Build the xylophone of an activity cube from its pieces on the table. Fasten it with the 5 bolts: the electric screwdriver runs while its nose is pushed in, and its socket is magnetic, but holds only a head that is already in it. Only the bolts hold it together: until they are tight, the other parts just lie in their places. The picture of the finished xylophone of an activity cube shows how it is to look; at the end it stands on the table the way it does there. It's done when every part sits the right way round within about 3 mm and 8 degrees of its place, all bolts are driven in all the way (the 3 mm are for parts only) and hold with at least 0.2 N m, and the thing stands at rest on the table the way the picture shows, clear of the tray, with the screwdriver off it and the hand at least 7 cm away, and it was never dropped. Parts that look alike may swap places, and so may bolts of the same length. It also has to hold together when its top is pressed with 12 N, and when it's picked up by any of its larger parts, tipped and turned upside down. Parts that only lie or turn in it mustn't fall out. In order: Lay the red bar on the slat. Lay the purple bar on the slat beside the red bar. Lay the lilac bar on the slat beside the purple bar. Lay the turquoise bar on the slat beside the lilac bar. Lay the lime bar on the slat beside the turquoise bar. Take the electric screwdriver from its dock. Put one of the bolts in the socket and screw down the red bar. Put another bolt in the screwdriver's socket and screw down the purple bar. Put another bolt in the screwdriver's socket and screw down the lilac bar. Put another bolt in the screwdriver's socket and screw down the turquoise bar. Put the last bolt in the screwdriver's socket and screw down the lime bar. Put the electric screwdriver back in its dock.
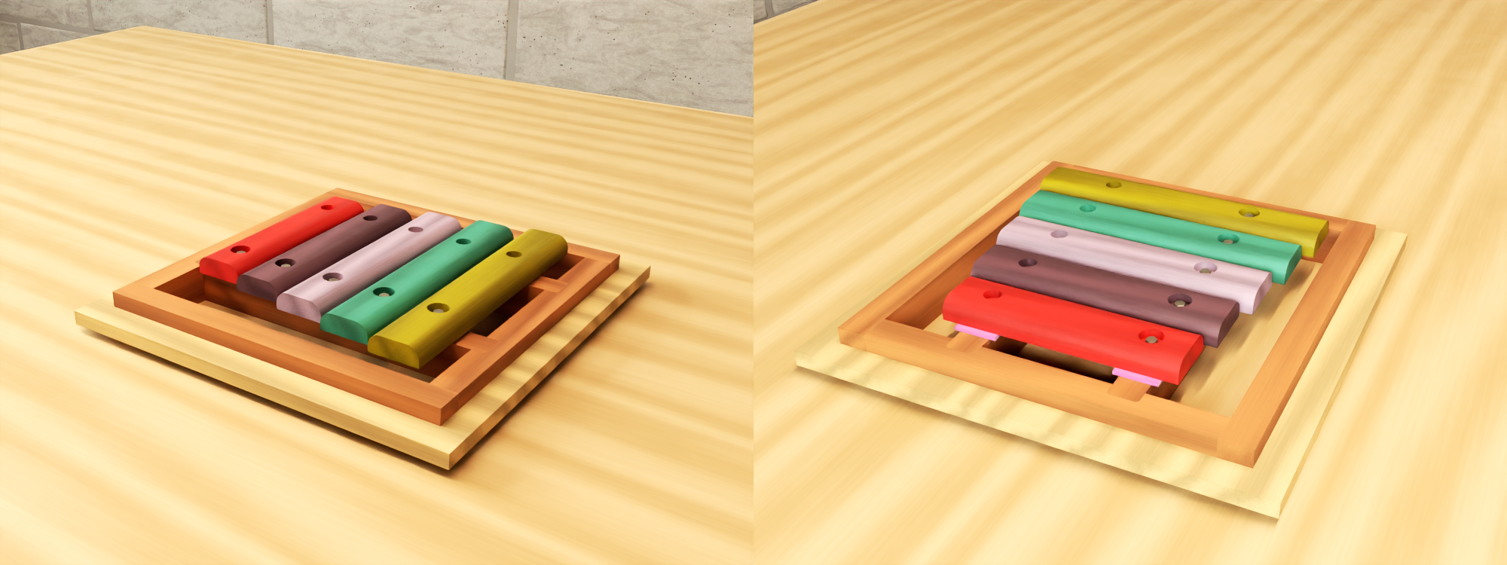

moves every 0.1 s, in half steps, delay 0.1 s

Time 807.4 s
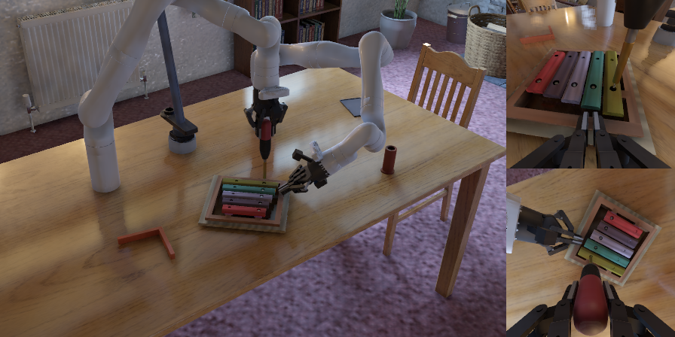C533 R513725639500600499406500467035e438620653 L527770630421561499499502600006e600679696

hold
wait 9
R499500498
R497502500
R497504500
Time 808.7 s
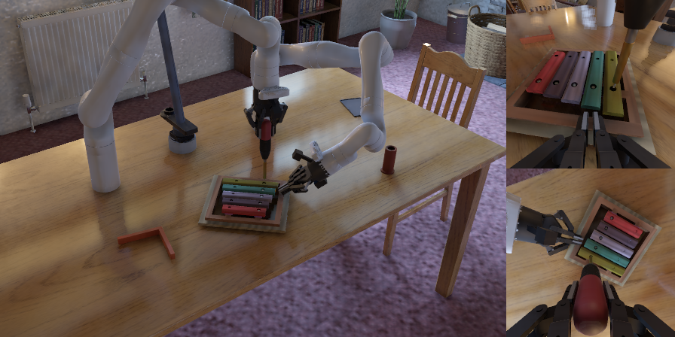C533 R512726639500600499406500467035e438620653 L527770630421561499499502600006e600679696

R500504500
R500504500
R500506500
R500504500
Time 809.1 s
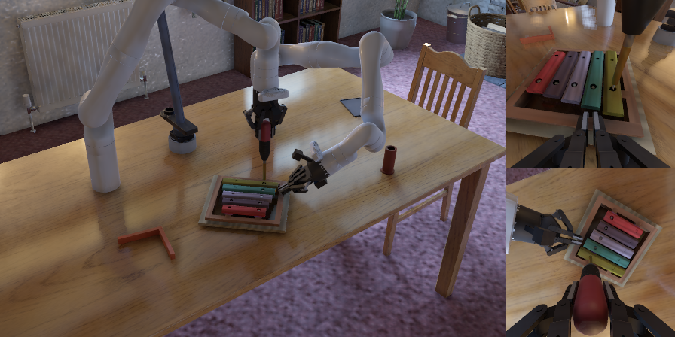C533 R512727639500600499406500467035e438620653 L527770630421561499499502600006e600679696

R500502500
R500504500
R500504500
R500504500
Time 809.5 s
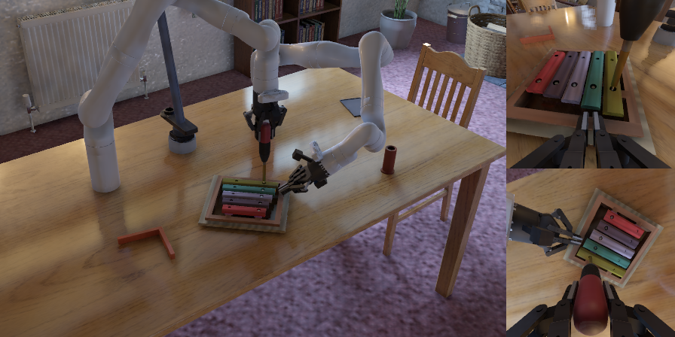C533 R512728639500600500406500467035e438621653 L527770630421561499499502600006e600679696

hold
R500500500
hold
hold
hold
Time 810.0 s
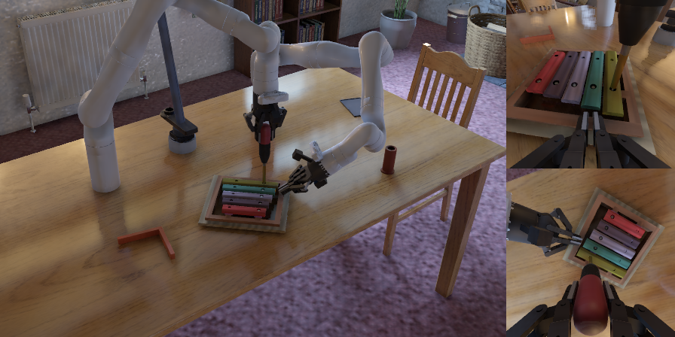C533 R512729639500600499406500467035e438621653 L527770630421561499499502600006e600679696

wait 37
R500500500
R500502500
R500504500
R500508500
R500510500
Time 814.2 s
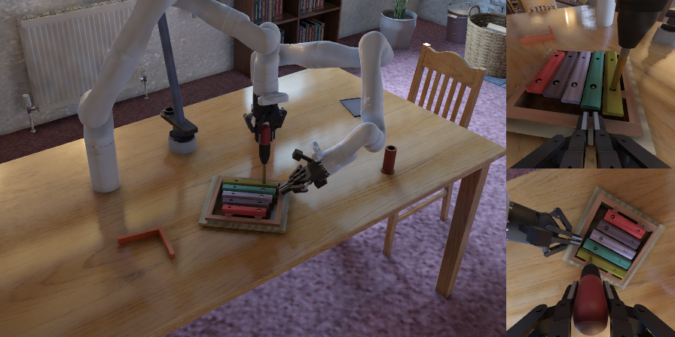C533 R512730639500600499406500467035e439621653 L527770630421561499499502600006e600679696

R500512500
R500514500
R500514500
hold
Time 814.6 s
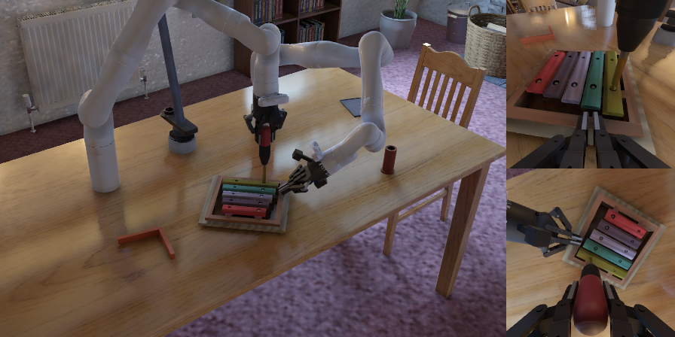C533 R512731639500600500406500467035e439621653 L527770630421561499499502600006e600679696

R498512501500500500500
hold
hold
hold
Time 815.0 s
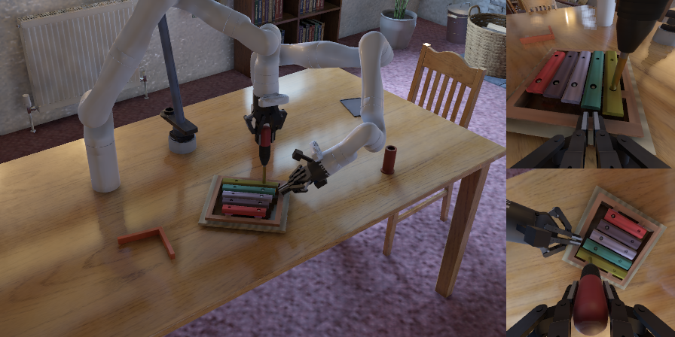C533 R512731639500600499406499467035e439621653 L527770630421561499499502600006e600679696

hold
hold
hold
hold
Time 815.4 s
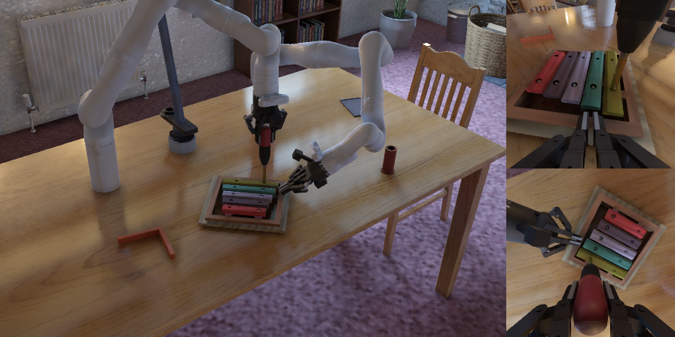C533 R512731639500600499406499467035e439621653 L527770630421561499499502600006e600679696

R498512501
hold
hold
hold
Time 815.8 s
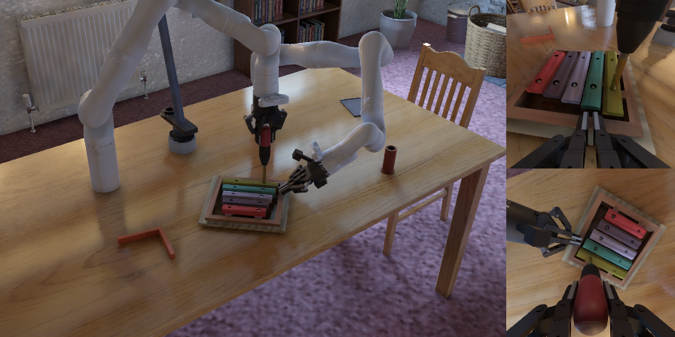C533 R512731639500600499406499467035e440621653 L527770630421561499499502600006e600679696

hold
R498512501
hold
hold
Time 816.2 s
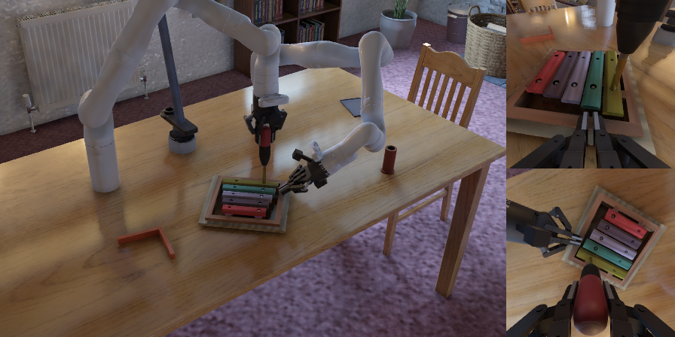C533 R512731639500600499406499467035e440621653 L527770630421561499499502600006e600679696

hold
hold
R498512501
hold
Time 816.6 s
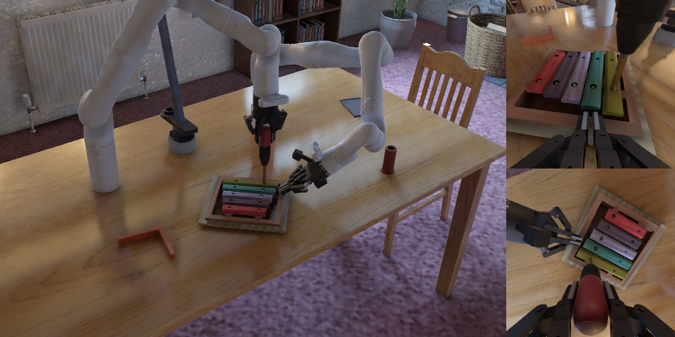C533 R512731639500600499406499467035e440622653 L527770630421561499499502600006e600679696

hold
hold
hold
R497512500
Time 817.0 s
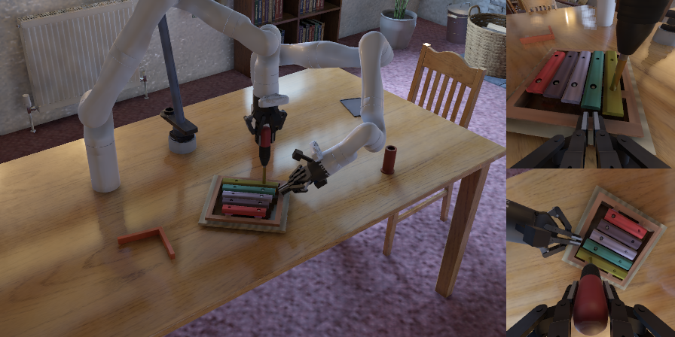C533 R512732639500600499406499467035e440622653 L527770630421561499499502600006e600679696

hold
hold
R498512501
hold
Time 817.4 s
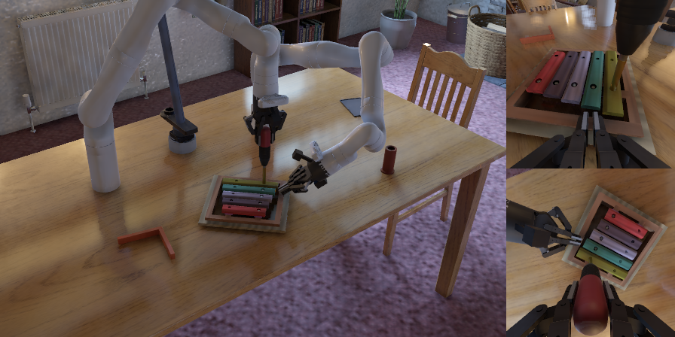C533 R512732639500600499406500467035e439621653 L527770630421561499499502600006e600679696

hold
R498512501
hold
hold
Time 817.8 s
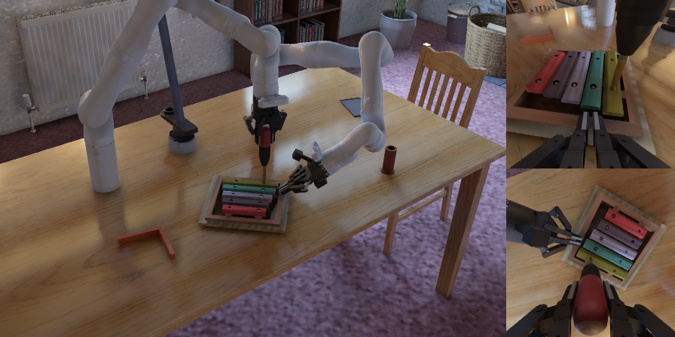C533 R512732639500600499406500467035e440621653 L527770630421561499499502600006e600679696

R498514501
hold
hold
hold
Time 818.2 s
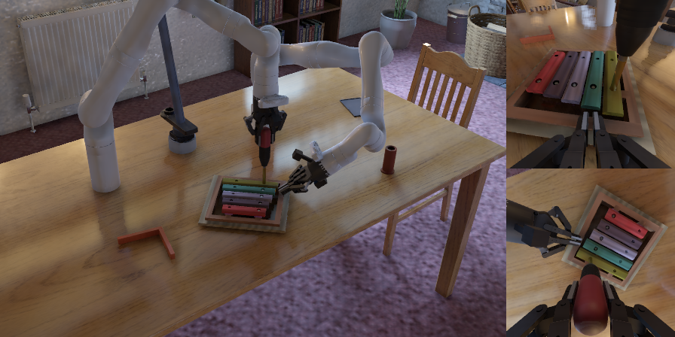C533 R512732639500600499406500467035e440622653 L527770630421561499499502600006e600679696

hold
hold
hold
hold
